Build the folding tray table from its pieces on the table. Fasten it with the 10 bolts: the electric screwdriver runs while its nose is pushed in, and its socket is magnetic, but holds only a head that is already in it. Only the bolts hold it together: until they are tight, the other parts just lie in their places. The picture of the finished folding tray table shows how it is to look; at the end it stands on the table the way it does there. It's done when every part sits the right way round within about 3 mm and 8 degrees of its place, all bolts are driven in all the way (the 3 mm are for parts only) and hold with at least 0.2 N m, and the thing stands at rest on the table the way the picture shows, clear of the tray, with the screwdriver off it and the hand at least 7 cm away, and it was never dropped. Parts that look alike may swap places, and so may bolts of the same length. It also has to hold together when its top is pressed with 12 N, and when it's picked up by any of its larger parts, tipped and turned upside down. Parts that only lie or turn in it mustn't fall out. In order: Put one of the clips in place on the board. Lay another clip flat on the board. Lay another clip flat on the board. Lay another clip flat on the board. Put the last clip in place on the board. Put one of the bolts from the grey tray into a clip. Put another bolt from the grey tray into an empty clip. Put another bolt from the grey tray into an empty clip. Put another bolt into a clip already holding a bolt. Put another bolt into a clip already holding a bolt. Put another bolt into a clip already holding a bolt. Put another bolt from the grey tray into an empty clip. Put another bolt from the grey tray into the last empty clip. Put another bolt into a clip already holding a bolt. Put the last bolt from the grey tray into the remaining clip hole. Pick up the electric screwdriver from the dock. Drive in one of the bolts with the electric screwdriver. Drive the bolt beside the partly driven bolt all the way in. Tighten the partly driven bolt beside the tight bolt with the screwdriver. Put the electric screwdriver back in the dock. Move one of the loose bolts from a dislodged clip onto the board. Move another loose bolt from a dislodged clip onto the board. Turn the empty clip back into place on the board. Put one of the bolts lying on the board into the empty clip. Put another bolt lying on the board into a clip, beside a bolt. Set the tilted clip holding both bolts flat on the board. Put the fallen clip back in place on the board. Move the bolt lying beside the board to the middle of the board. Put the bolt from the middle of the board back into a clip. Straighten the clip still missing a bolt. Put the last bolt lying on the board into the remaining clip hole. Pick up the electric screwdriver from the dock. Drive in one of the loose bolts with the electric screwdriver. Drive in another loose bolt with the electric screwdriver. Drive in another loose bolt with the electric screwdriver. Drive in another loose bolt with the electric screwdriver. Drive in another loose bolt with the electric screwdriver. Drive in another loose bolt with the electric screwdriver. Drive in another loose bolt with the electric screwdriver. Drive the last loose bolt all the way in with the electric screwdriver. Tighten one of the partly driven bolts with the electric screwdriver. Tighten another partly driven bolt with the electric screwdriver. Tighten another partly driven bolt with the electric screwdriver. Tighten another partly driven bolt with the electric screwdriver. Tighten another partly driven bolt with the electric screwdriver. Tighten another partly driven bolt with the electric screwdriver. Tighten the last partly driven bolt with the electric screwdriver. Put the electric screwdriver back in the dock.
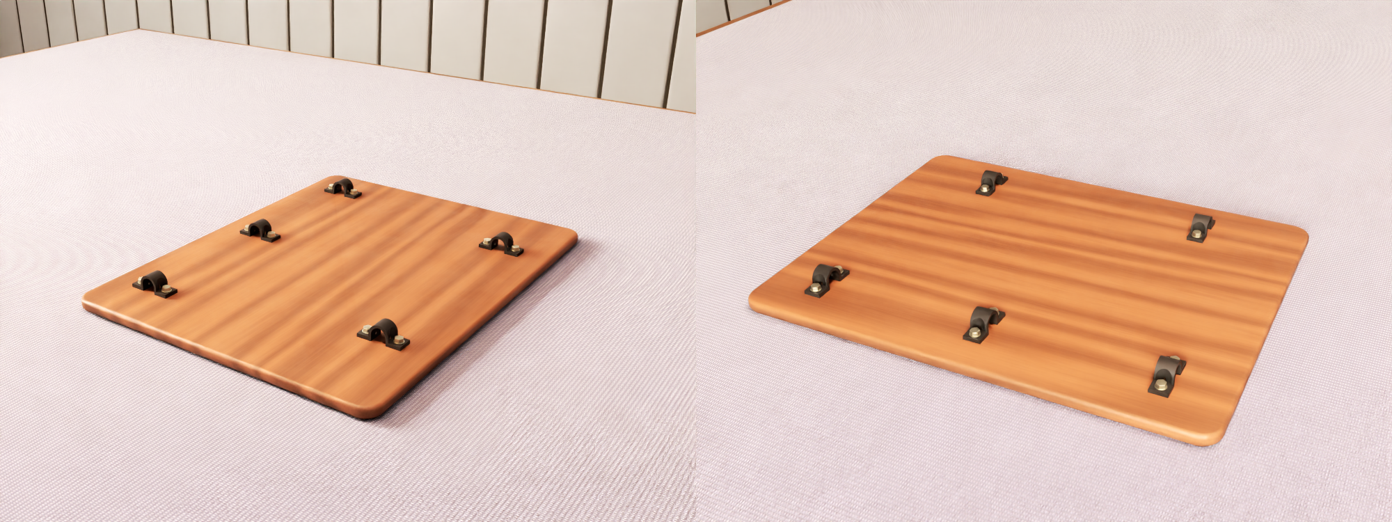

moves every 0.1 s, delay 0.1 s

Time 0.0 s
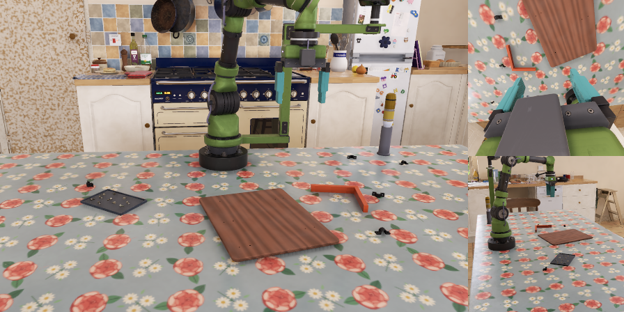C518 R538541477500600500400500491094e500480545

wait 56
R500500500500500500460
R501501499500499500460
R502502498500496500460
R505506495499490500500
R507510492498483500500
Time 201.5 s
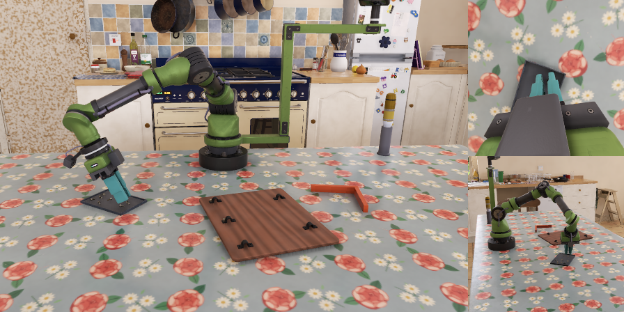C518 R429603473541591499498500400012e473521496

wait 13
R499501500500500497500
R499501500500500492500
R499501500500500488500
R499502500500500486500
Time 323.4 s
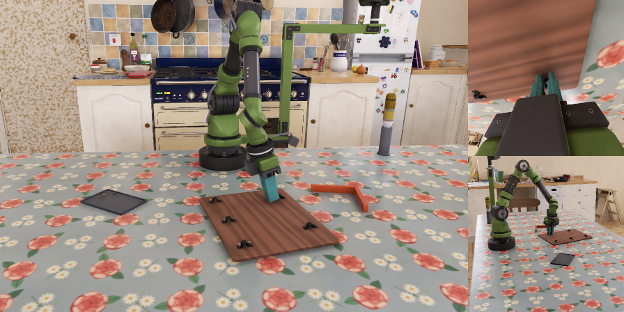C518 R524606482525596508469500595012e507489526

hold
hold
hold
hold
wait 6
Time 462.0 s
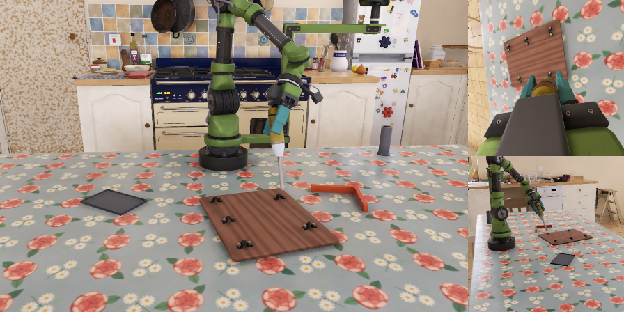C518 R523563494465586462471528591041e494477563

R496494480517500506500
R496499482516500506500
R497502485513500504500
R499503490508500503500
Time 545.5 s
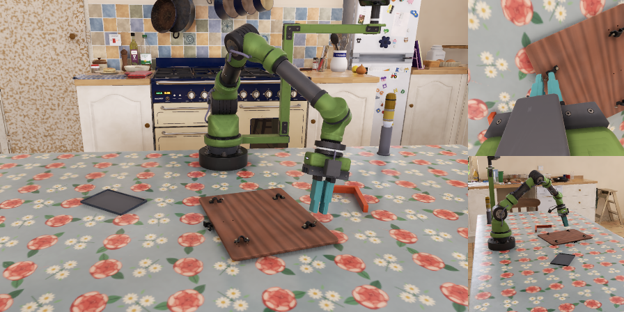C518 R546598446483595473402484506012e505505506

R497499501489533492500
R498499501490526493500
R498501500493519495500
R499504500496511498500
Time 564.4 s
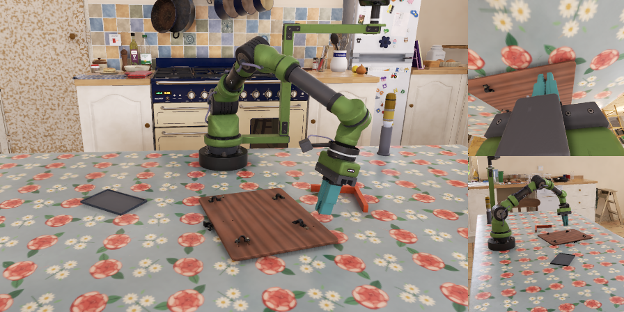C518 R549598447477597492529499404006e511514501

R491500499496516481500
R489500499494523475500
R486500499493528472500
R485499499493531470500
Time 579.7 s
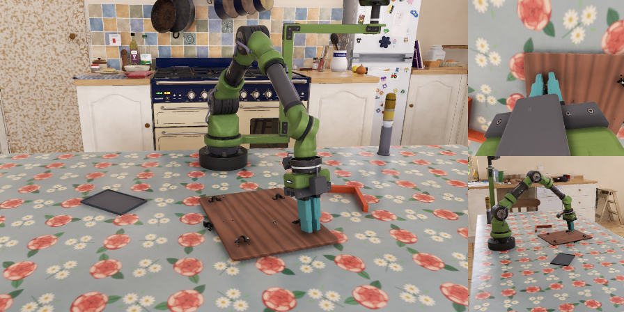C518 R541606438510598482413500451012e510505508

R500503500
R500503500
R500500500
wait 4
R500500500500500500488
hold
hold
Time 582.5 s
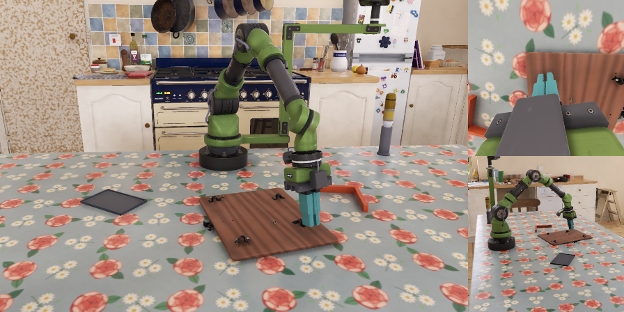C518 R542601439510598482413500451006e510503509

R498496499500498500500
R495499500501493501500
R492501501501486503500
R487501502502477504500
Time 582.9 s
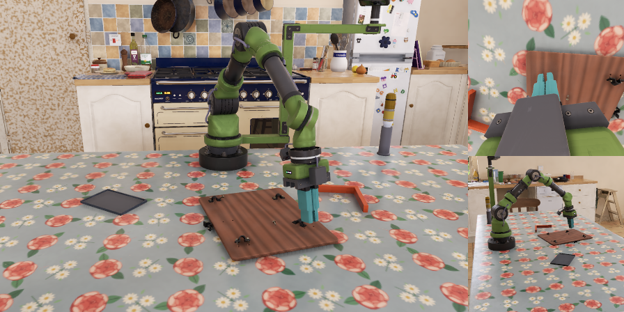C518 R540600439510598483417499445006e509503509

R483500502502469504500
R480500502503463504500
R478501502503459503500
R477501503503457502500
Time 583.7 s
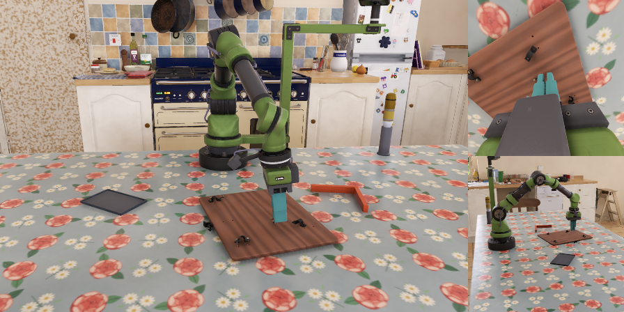C518 R523600441512599503512502401006e492506503

R481500505502460495500
R483500505501467495500
R487500504501474496500
R492503503501483497500
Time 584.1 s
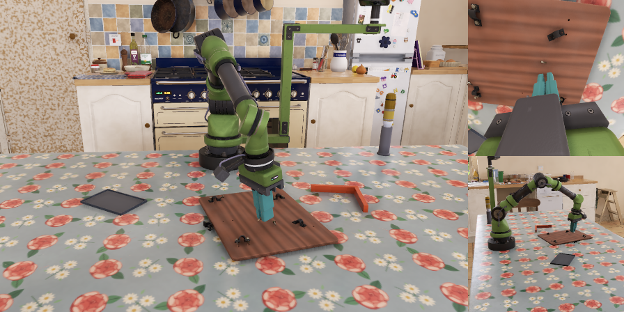C518 R515600444515598513564501423006e482509501

R496507502500491499500
R498508502500496500500
R499507501
R499504499
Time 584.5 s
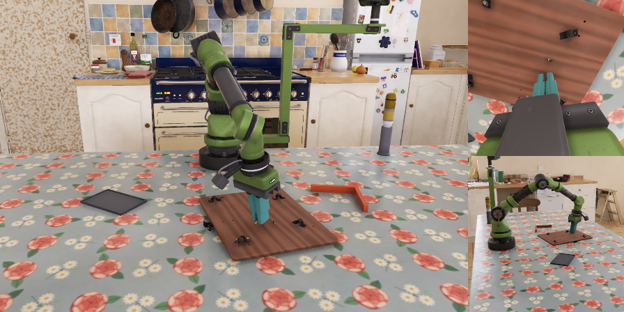C518 R514603444514598515571500429006e481511500

R500502499
hold
hold
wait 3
R500502500
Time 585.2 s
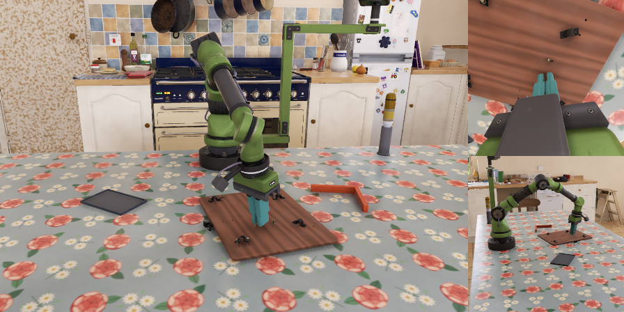C518 R514603444514598515571500429006e481511500

R500504500
R500505500
R500504500
R500503500
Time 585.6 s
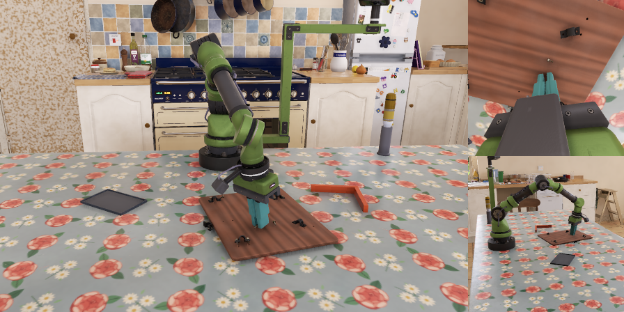C518 R514605444514598515571500429006e481512500

R500502500
R500502500
R500502500
R500503500
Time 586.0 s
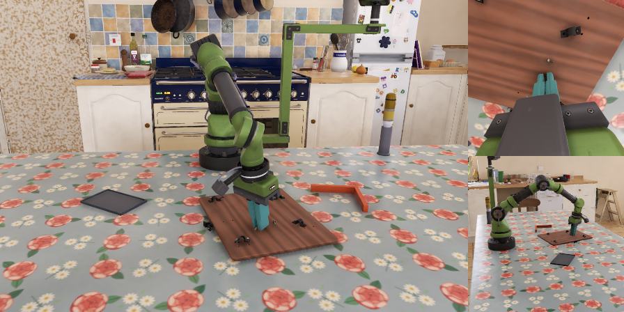C518 R514606444514598515571500429006e481512499

hold
R500500500
hold
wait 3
R500500500500500500515
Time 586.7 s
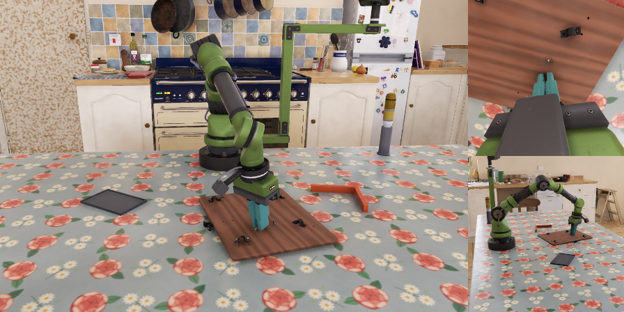C518 R514606444514598515571500429006e481512499

R500500500500500500506
hold
hold
hold
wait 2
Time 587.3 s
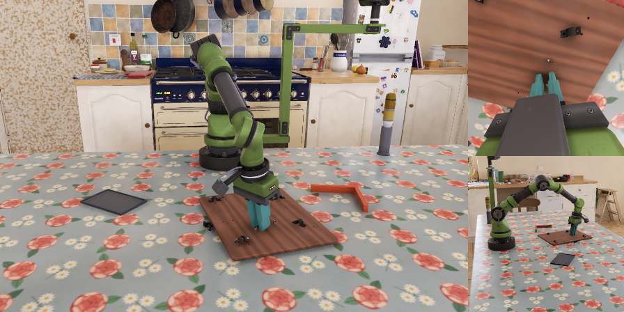C518 R514606444514598515571500429012e481512499

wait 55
R500498500
R499495500
R500492500
R500491500
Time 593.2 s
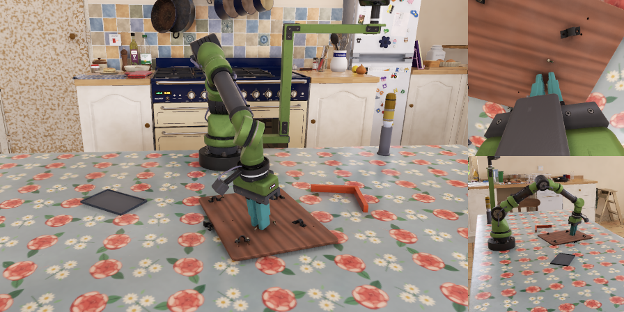C518 R514604444514598515571500429012e481511500

R501492499
R500494499500500500532
R500494500
R500491501
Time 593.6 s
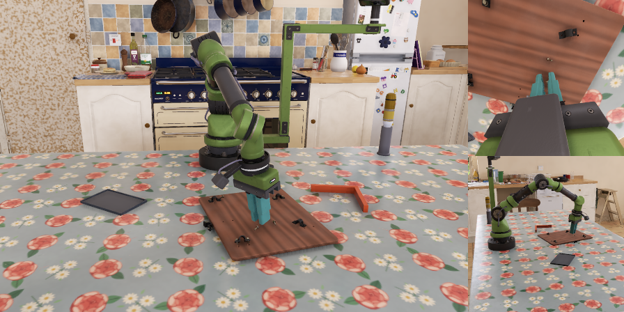C518 R514601444514598515571500429012e481510501

R501486501
R503482501499500501500
R511485502498500502500
R522492504497499504500
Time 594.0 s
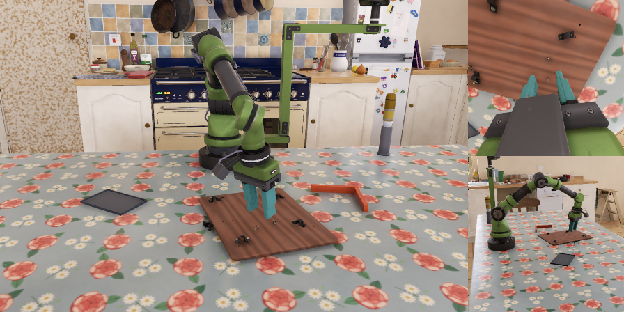C518 R515595444513598514570500429044e483507503

R534498507495498506500
R543500510493498507500
R542501511492499507500
R535501510493499505500
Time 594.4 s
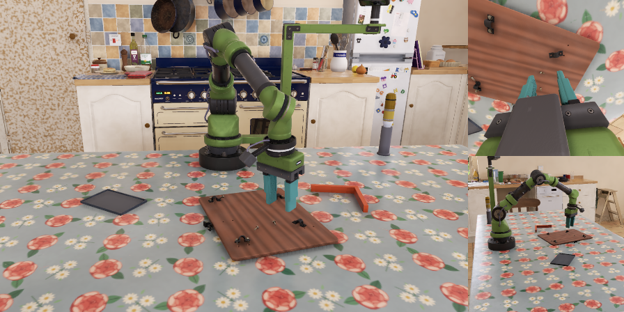C518 R528594447506600508572501431044e491504505

R523503507495499503500
R512506504
R504507502499500501500
R501506501
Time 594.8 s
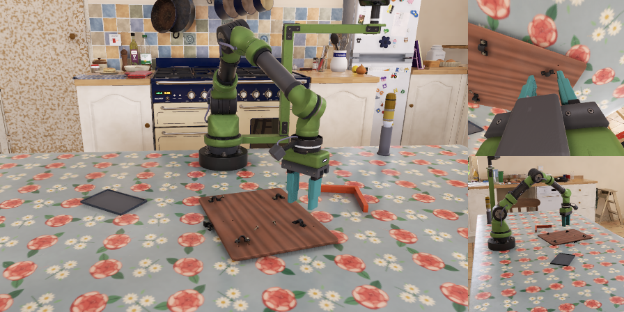C518 R539596450500600500573500431044e499503506

R500503500
hold
hold
hold
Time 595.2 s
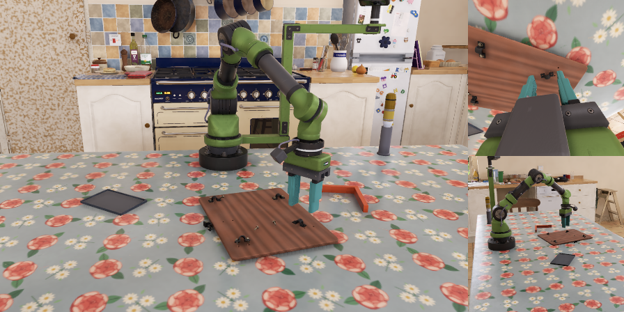C518 R539597450500600500573500431044e499503506

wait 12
R500502500
R499504499
R498505498
R498505498
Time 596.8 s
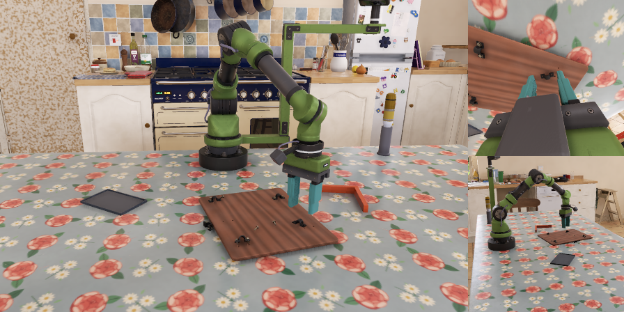C518 R539598450500600500573500431044e499504506

R499505498
R499506498500501500500
R499506498
R499505499
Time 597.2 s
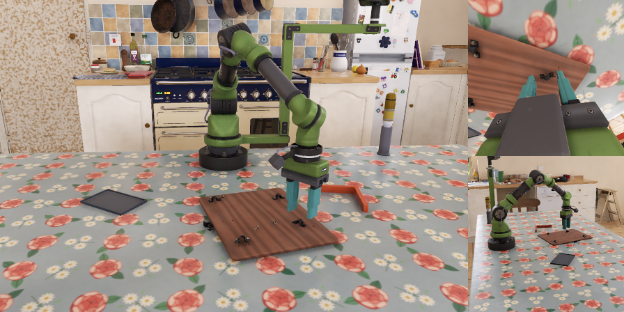C518 R538601449500600500572500431044e499505504

R498505499
R498506498
R499506498
R500505498
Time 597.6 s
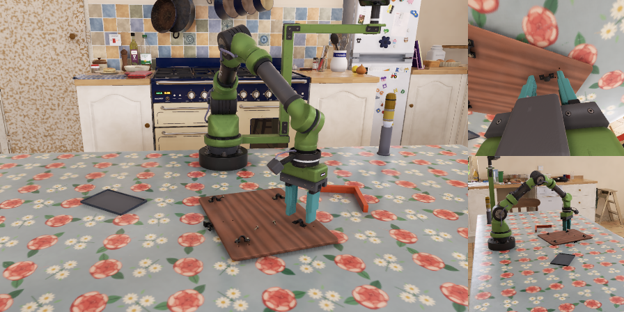C518 R537603448500600500572500431044e499507503

R500505499
R499506500
R499505500
R499504500
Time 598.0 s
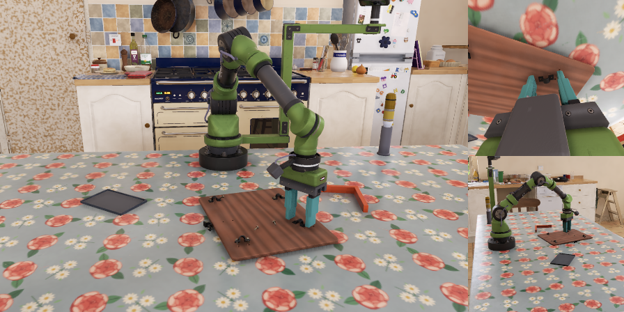C518 R537605448500600500572500431044e499508503

hold
R500502500
hold
R500502500
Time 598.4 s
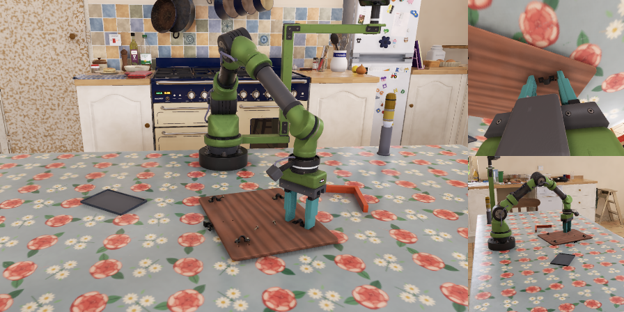C518 R537606448500600500572500431044e499508502

R500502500
R500502500
R500502500
R500503500
R500500500500500500478
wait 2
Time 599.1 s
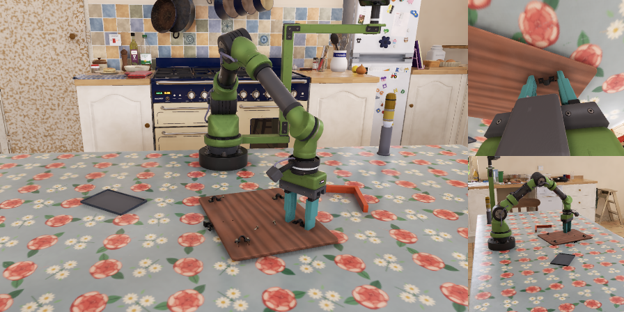C518 R537607448500600500572500431044e499508502

hold
hold
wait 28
R500499500
R500497500
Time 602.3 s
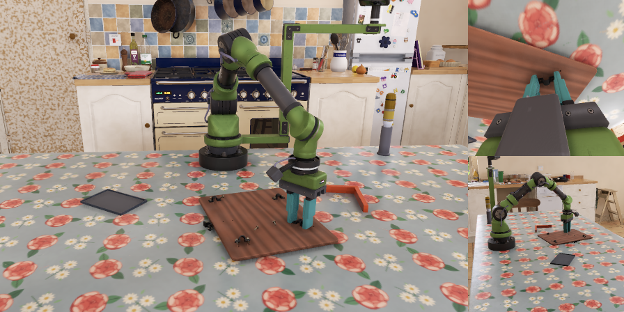C518 R537607448500600500572500431032e499508502

R500494500
R500491500
R500491500
R500494500
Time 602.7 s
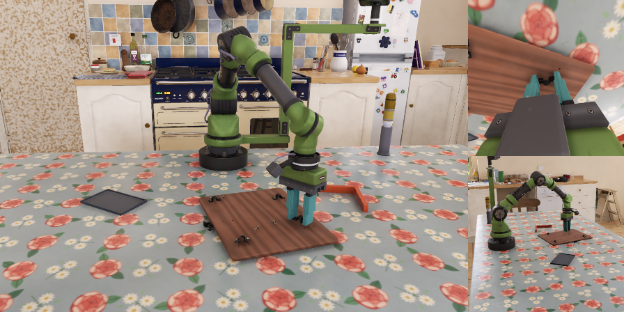C518 R537603448500600500572500431032e499507503

R500496500
R500496500
R501494499
R501492499500501500500
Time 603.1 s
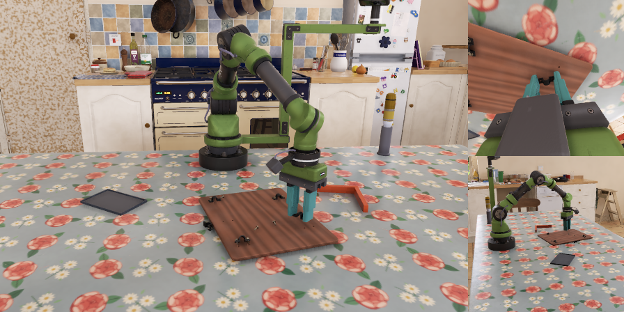C518 R537601448500600500572500431032e499506504

R501491499500505500500
R501495499500512500500
R501499498500519500500
R502500498500527500500
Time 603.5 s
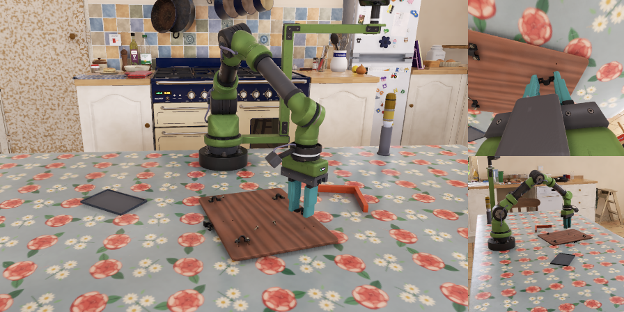C518 R537599447500600500560500420032e500505505

R503500497500534500500
R504500496500539500500
R504501496500541500500
R504501497500542500500
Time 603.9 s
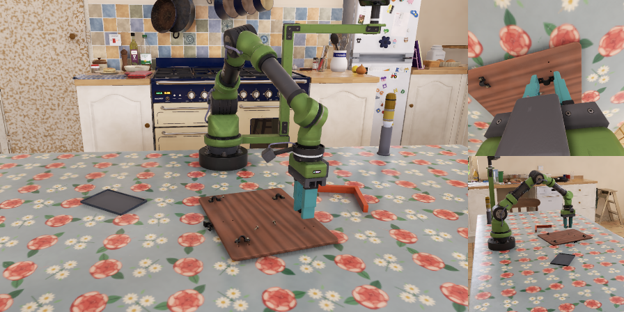C518 R539599446500600500509500400032e504506505

R503500497500542500500
R503499497500542500500
R503499496500542500500
R504499496500542500500
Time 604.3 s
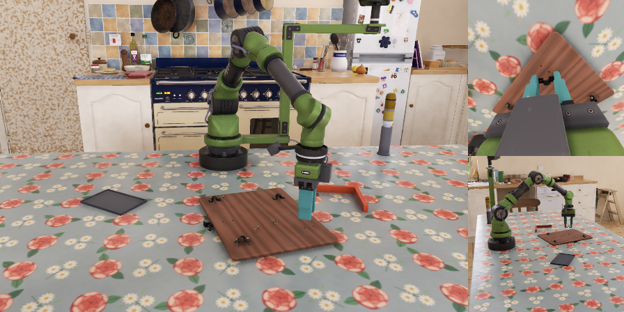C518 R540599444500600500449500414032e508507506

R505500496500541500500
R504500496499538500500
R503500497499533500500
R503501498500525500500
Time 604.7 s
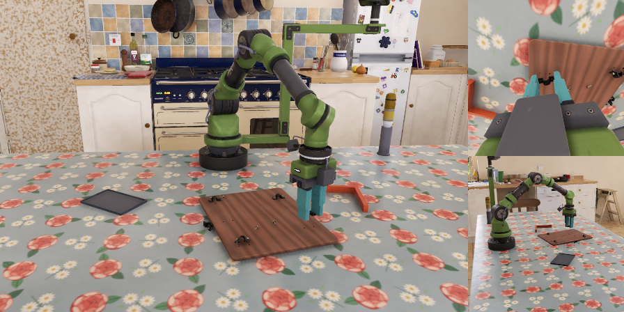C518 R542599443500600500411499454032e512508506

R502504499500517500500
R501509500500510500500
R500512501
R500511500500501500500
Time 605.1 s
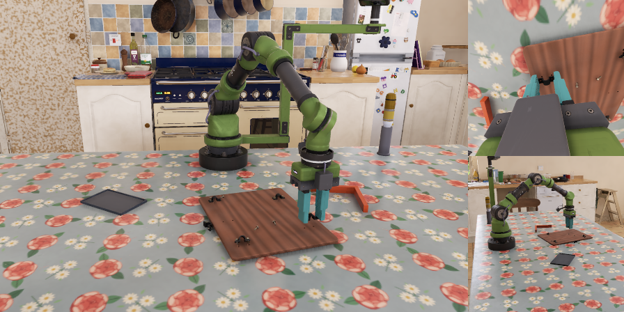C518 R542602442500600500405500469032e514509506

R500507500
hold
hold
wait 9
R499502501
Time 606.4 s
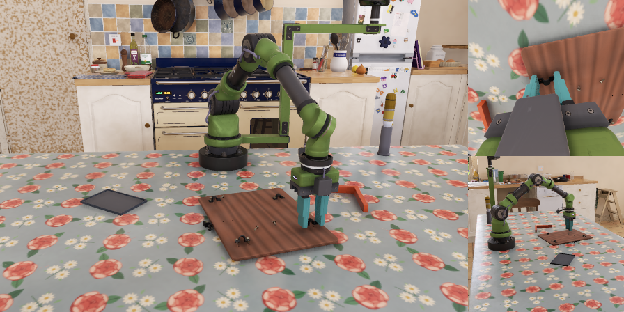C518 R542604442500600500405500470032e514510505

R499504503
R499504503
R499504502
hold
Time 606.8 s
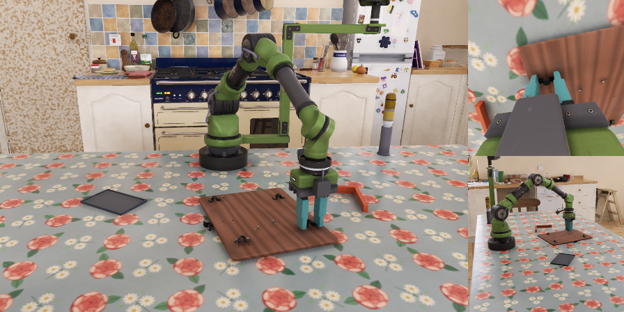C518 R542606443500600500405500470032e514510505

R500503500
R500502500
R500502500
R500502500
